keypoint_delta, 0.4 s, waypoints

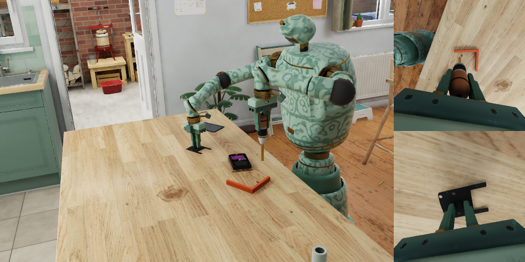R -49 780 1800, 3 100 -3, 70 -5 -71, 22. L 226 553 1424, -1 100 2, -84 0 -54, 35. Base. Camera 1566, -2 37 93, 100 6 0

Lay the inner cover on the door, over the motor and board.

R501507500500500499500500499 L500499500530500519471500482 B500500500
